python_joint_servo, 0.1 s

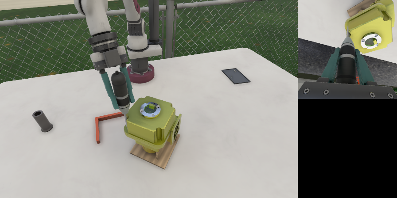R joints 20 29 78 1 64 -62, 520 -128 264, 40 13 -91, -27 96 1, 36. Camera 866 -125 561, -74 15 -65, 22 97 -4
arm.servo_j([0.357, 0.512, 1.354, 0.016, 1.109, -1.081])
arm.gripper.move(0.036)

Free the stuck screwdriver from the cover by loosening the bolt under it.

arm.servo_j([0.351, 0.505, 1.357, 0.000, 1.104, -1.069])
arm.gripper.move(0.000)
